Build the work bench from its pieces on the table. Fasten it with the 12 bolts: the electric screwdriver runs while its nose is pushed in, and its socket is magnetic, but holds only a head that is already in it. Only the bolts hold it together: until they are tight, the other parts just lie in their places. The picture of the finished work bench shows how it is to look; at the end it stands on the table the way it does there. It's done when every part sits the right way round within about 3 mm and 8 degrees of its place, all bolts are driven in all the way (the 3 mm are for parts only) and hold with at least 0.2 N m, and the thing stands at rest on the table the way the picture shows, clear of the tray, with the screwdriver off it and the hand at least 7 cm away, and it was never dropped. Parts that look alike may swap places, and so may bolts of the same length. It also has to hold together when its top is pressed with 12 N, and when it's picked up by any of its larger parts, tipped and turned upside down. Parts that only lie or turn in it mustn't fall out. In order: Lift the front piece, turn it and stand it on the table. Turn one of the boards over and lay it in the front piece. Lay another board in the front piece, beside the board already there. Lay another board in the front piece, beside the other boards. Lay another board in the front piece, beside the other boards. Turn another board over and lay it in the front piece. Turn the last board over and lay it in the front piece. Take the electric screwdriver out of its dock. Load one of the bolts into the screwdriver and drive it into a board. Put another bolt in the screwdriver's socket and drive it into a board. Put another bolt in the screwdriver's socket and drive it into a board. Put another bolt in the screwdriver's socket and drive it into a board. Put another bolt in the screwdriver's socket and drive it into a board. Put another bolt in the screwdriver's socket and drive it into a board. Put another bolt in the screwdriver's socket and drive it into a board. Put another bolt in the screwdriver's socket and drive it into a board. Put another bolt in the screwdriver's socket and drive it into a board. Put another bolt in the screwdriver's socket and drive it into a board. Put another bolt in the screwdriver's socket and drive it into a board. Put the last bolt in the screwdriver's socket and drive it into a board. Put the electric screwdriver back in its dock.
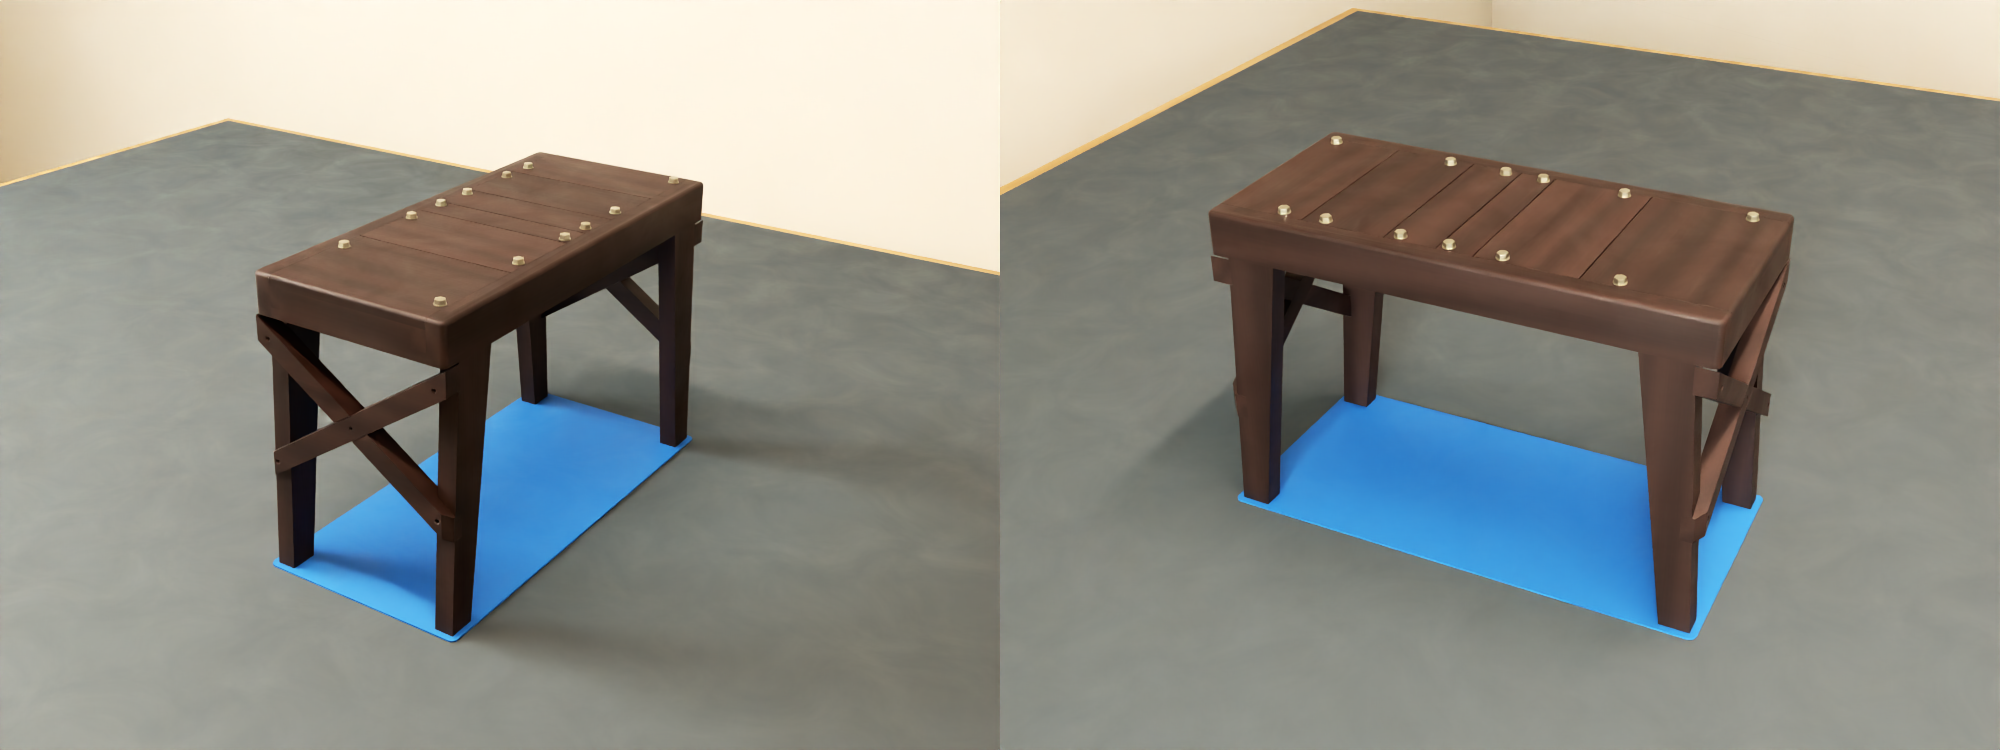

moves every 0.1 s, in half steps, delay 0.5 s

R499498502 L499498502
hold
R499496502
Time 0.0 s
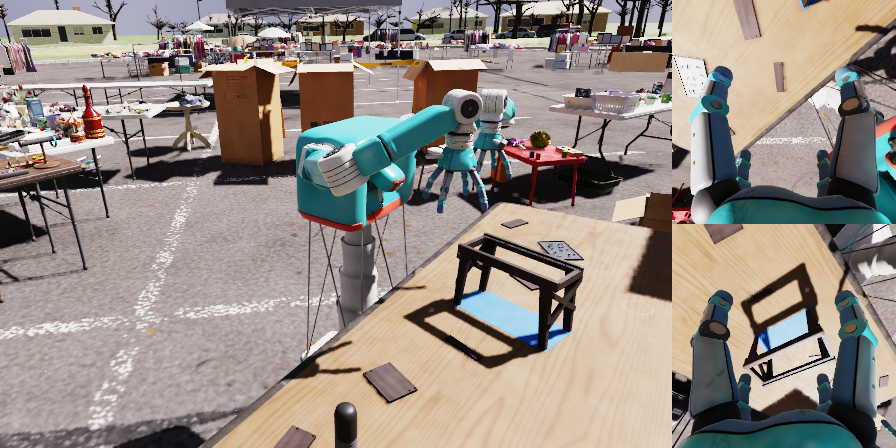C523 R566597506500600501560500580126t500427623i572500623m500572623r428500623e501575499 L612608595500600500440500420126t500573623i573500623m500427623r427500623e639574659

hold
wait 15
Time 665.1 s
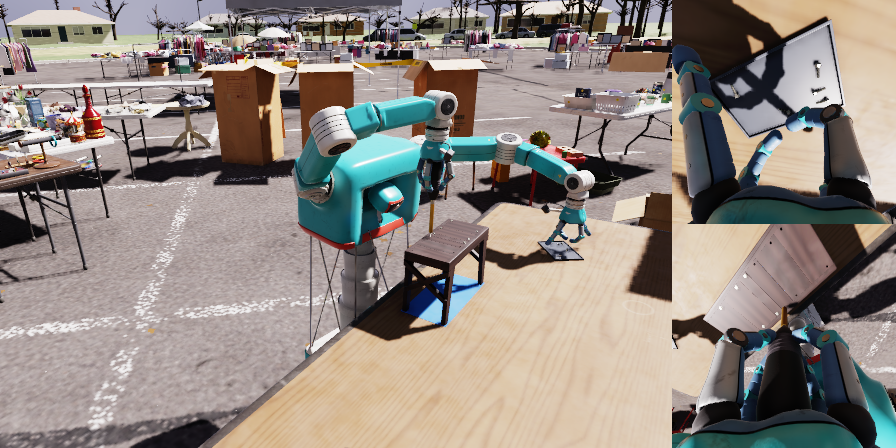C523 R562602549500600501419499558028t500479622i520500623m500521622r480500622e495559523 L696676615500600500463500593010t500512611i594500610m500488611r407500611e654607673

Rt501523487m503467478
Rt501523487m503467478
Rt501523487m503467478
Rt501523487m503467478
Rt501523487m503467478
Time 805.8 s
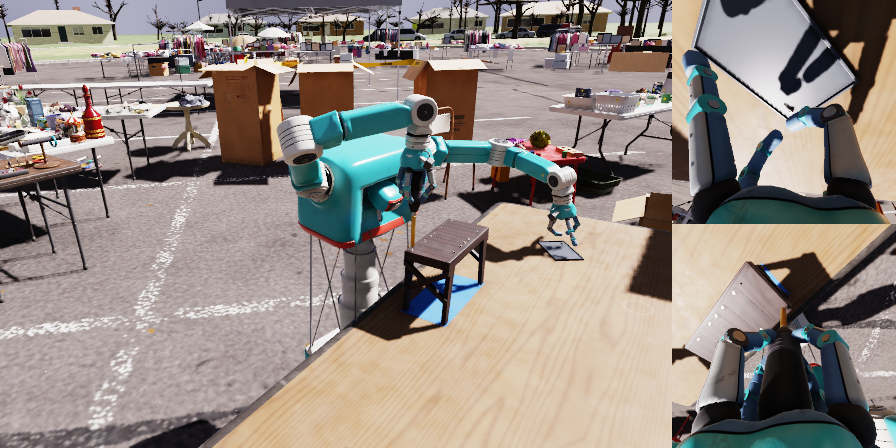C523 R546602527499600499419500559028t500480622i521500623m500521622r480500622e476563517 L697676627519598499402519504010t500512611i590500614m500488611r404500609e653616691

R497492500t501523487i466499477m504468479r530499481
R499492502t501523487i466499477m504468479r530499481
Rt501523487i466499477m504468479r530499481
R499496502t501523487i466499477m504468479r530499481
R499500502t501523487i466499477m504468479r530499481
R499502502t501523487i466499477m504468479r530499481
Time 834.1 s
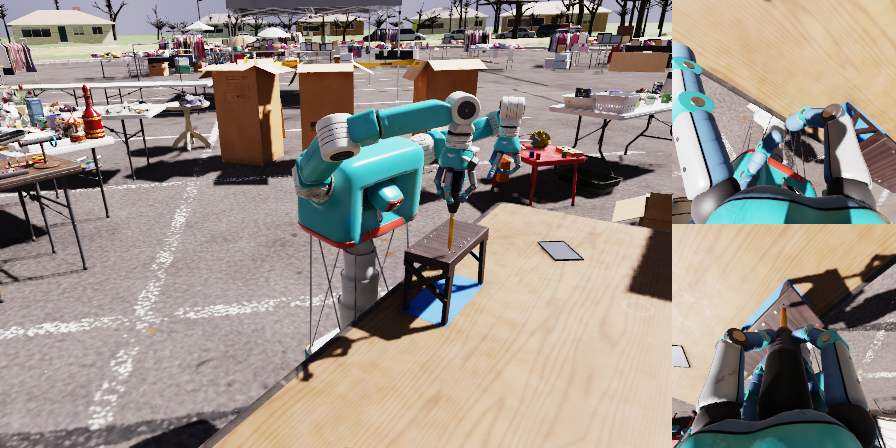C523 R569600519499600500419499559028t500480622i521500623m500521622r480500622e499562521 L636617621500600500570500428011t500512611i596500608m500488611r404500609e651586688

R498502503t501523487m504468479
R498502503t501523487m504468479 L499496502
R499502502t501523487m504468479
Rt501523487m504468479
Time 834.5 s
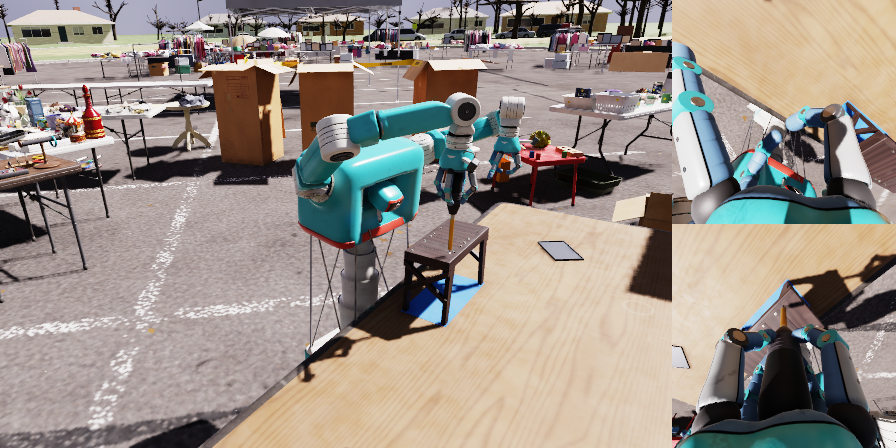C523 R569601517499600500419499559028t500480622i521500623m500521622r480500622e499563520 L636617621500600500570500428011t500512611i596500608m500488611r404500609e651586688

Rt501523487m504468479
R499500502500500500500t501523487m504468479
Rt501523487m504468479
R499498502t501523487m504468479
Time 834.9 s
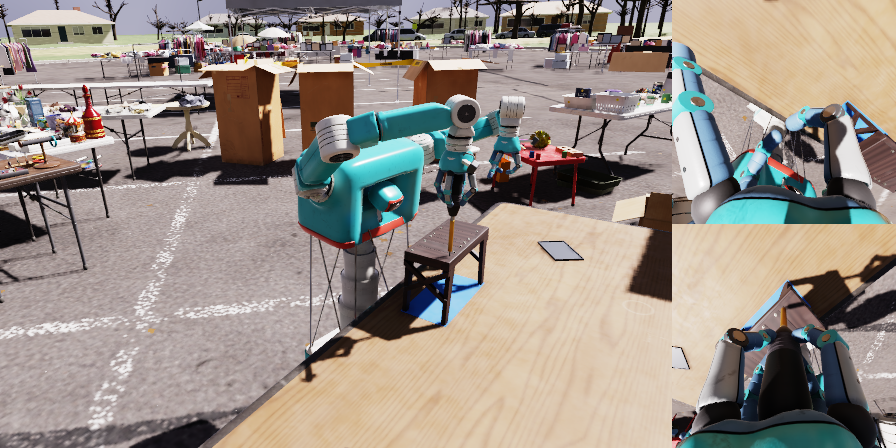C523 R569602518499600500419499559028t500480622i521500623m500521622r480500622e498563520 L636616621500600500570500428011t500512611i596500608m500488611r404500609e651586688

R497494500t501523487m504468479
R497492500t501523487m504468479
R499492502t501523487m504468479
R499494502t501523487m504468479
R499498502t501523487m504468479
R499502502t501523487m504468479
Rt501523487m504468479
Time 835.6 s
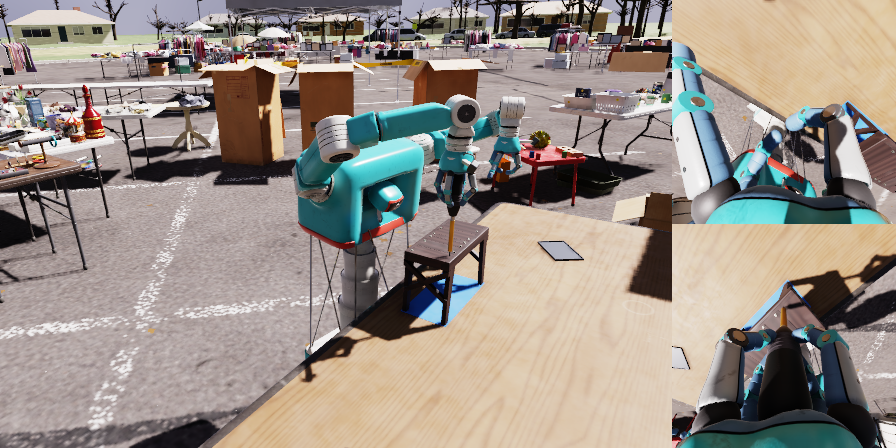C523 R569602517499600500419499559028t500480622i521500623m500521622r480500622e498563520 L636617621499600500570500428011t500512611i596500608m500488611r404500609e651586688

Rt501523487m504468479
Rt501523487m504468479
Rt501523487m504468479
Rt501523487m504468479
R498496503t501523487m504468479
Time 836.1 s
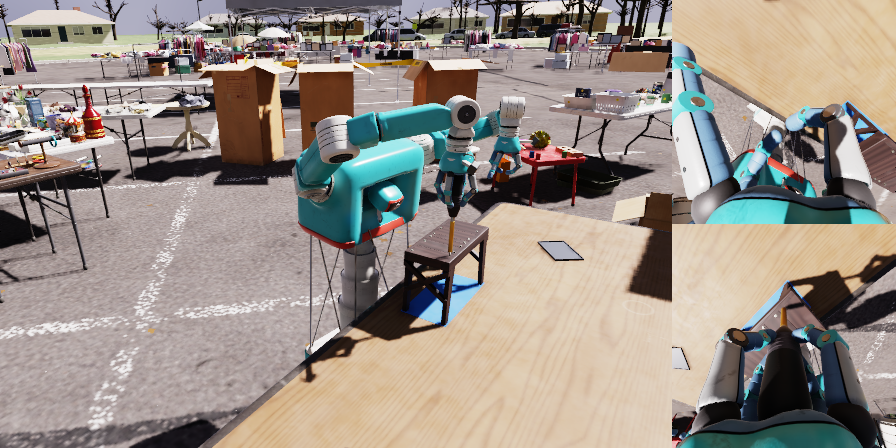C523 R569603517499600500419499559028t500480622i521500623m500521622r480500622e498563520 L636616621500600500570500428011t500512611i596500608m500488611r404500609e651586688

R498498503t501523487m504468479
R499502502t501523487m504468479
R499504502t501523487m504468479
R497504500t501523487m504468479
R499504502t501523487m504468479
R499506502t501523487m504468479
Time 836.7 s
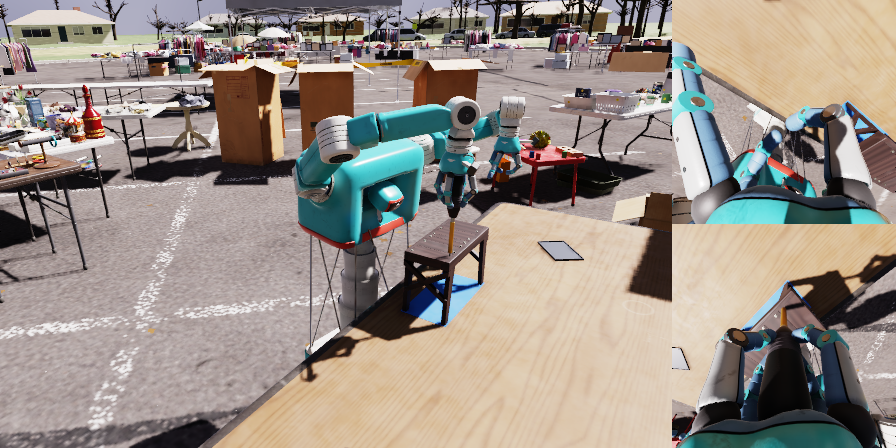C523 R569603518499600500419499559028t500480622i521500623m500521622r480500622e498563520 L636616621500600500570500428011t500512611i596500608m500488611r404500609e651586688

R499508502t501523487m504468479
R499508502t501523487m504468479
R497508500t501523487m504468479
Rt501523487m504468479
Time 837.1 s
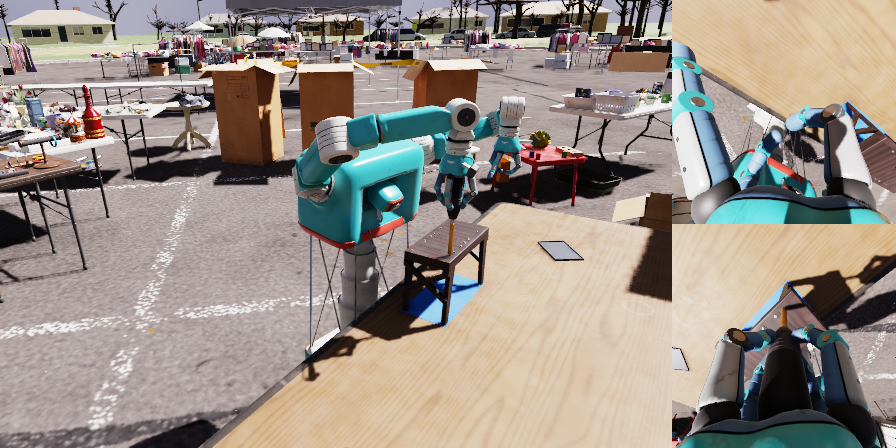C523 R569604518499600500419500559028t500480622i521500623m500521622r480500622e498564519 L636616621500600500570500428011t500512611i596500608m500488611r404500609e651586688

R498508499t501523487m504468479
Rt501523487m504468479
R500510500t501523487m504468479
Rt501523487m504468479
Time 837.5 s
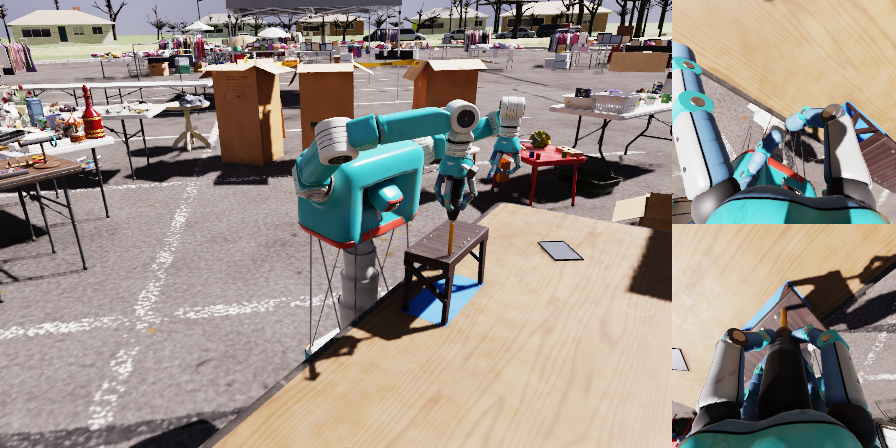C523 R569605518499600500419500559027t500480622i521500623m500521622r480500622e498564519 L636616621500600500570500428011t500512611i596500608m500488611r404500609e651586688

Rt501523487m504468479
Rt501523487m504468479
Rt501523487m504468479
Rt501523487m504468479
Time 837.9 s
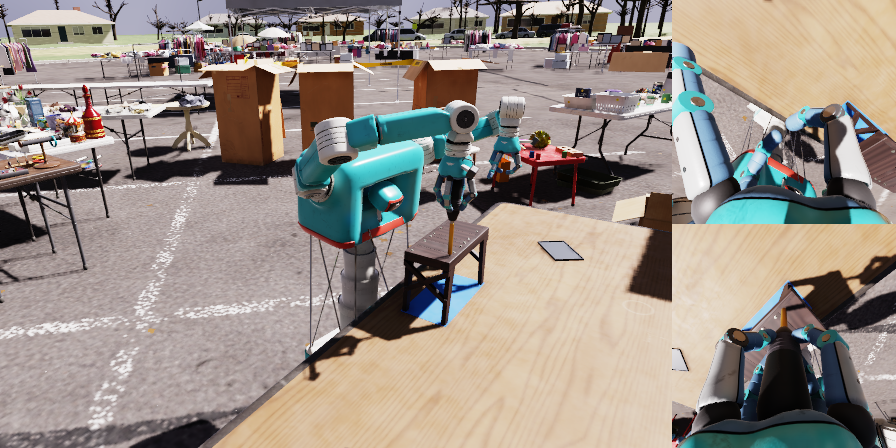C523 R569605518500600499419500559027t500480622i521500623m500521622r480500622e498564519 L636616621500600500570500428011t500512611i596500608m500488611r404500609e651586688

Rt501523487m504468480
Rt501523487m504468480
Rt501523487m504468480
Rt501523487m504468479
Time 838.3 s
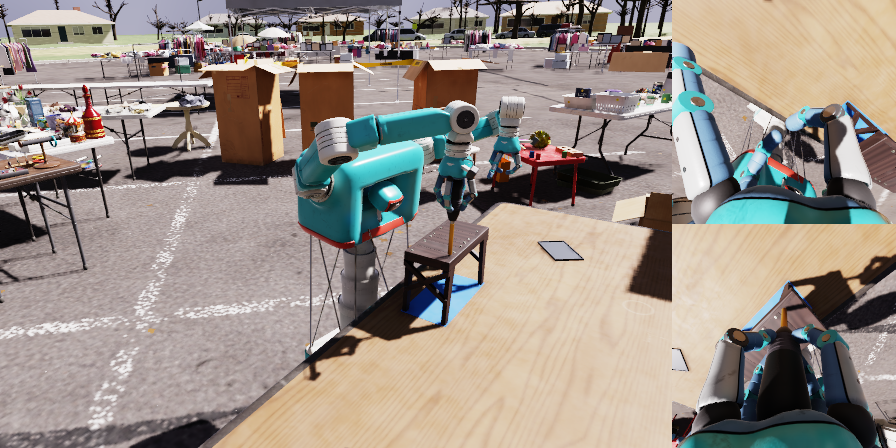C523 R569605518500600499419500559027t500480622i521500623m500521622r480500622e498564519 L636616621500600500570500428011t500512611i596500608m500488611r404500609e651586688

Rt501523487m504468480
Rt501523487m504468480
Rt501523487m504468480
Rt501523487m504468480
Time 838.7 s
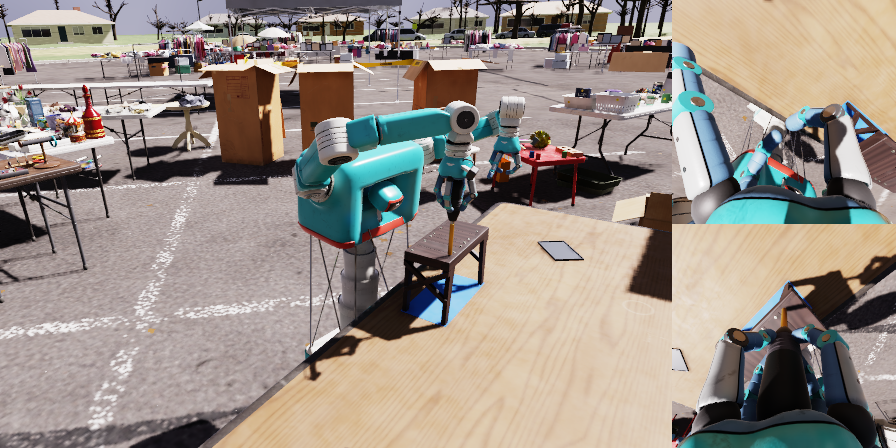C523 R569605518500600500419500559027t500480622i521500623m500521622r480500622e498564519 L636616621500600500570500428011t500512611i596500608m500488611r404500609e651586688

Rt501523487m504468480
Rt501523487m504468480
Rt501523487m504468480
Rt501523487m504468480
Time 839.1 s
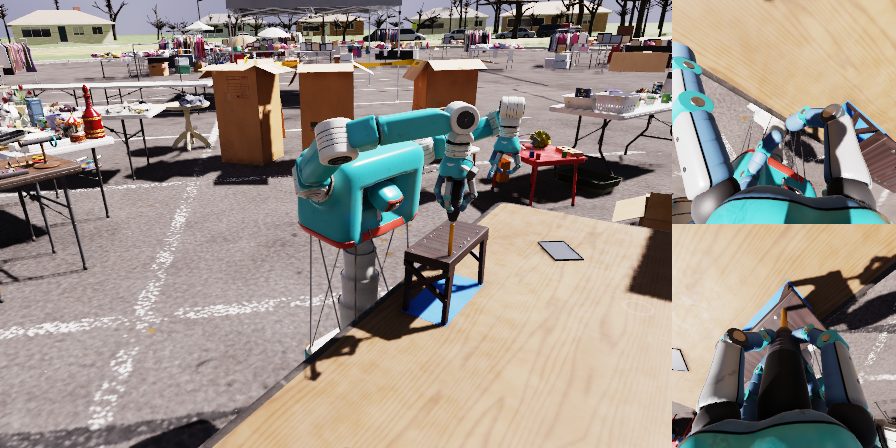C523 R569605518500600500419500559027t500480622i521500623m500521622r480500622e498564519 L636616621500600500570500428011t500512611i596500608m500488611r404500609e651586688

Rt501523487m504468480
R497506500t501523487m504468480
Rt501523487m504468480
Rt501523487m504468480
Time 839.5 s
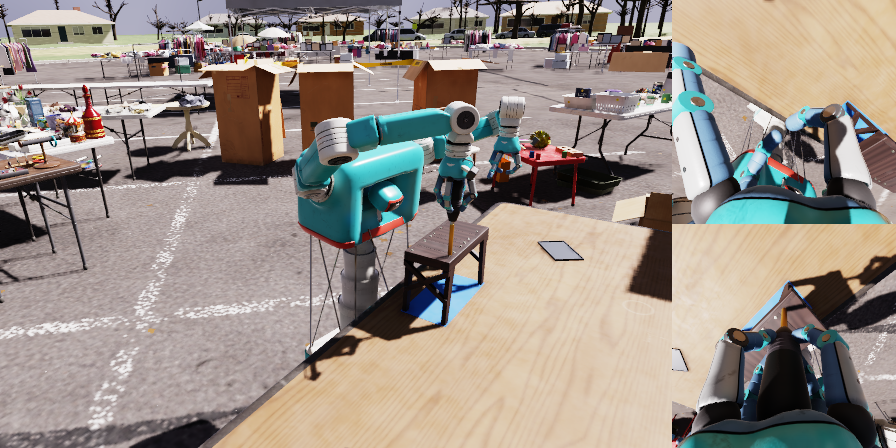C523 R569605518500600500419500559027t500480622i521500623m500521622r480500622e498564519 L636616621500600500570500428011t500512611i596500608m500488611r404500609e651586688

Rt501523487m504468480
Rt501523487m504468480
Rt501523487m504468480
Rt501523487m504468480
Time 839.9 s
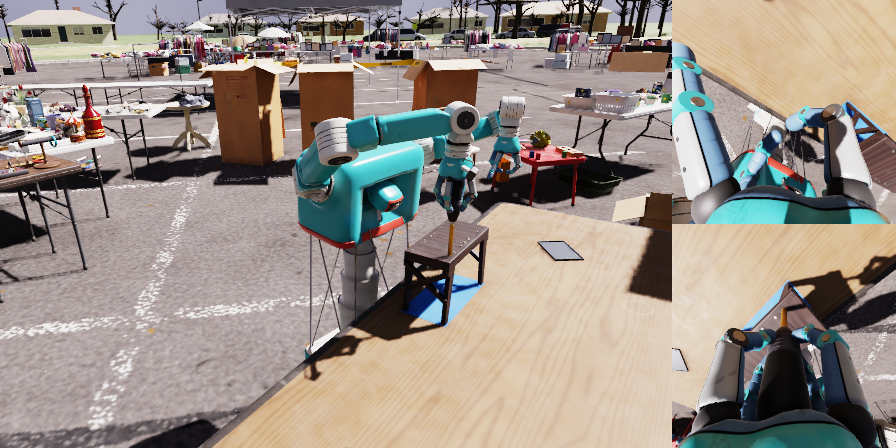C523 R569605518500600500419500559027t500480622i521500623m500521622r480500622e498564519 L636616621500600500570500428011t500512611i596500608m500488611r404500609e651586688

Rt501523487m504468480
Rt501523487m504468480
Rt501523487m504468480
Rt501523487m504468480
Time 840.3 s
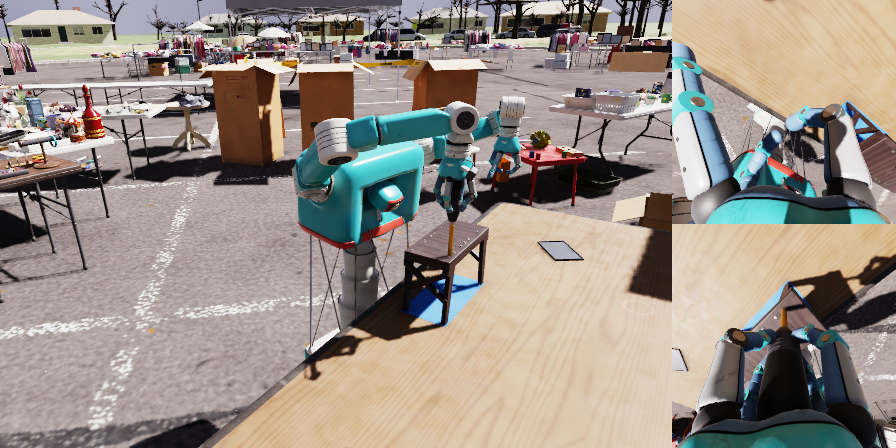C523 R569606518500600500419500559027t500480622i521500623m500521622r480500622e498564519 L636616621500600500570500428011t500512611i596500608m500488611r404500609e651586688

Rt501523487m504468480
Rt501523487m504468480
Rt501523487m504468480
Rt501523487m504468480
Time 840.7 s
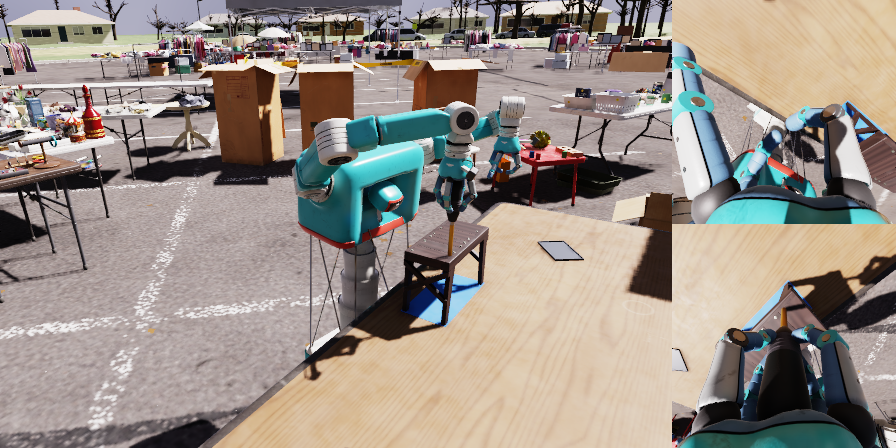C523 R569606518500600500419500559027t500480622i521500623m500521622r480500622e498564519 L636616621500600500570500428011t500512611i596500608m500488611r404500609e651586688

Rt501523487m504468480
R498506499t501523487m504468480
Rt501523487m504468480
Rt501523487m504468480
